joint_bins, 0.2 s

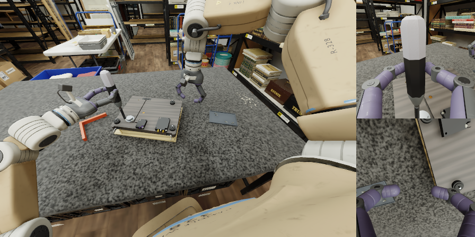R joints 130 26 -129 82 -73 35 110, 465 -301 911, 0 2 -100, 86 50 1, 44, tips 0 -31 130, 0 30 131. L joints 44 -2 -6 87 -56 -24 122, 581 -9 989, 57 -82 -4, -82 -57 1, 25, tips 0 20 145, 0 -21 147. Torso joints 374. Base. Head -29 46. Camera 108 -41 1244, 61 -34 -72, -49 -87 0

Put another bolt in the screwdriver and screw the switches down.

128 128 128 128 128 128 128 90 128 128 128 128 128 128 133 128 129 130 125 124 135 20 128 128 128 128 129 127 128 128 128 128 128 128
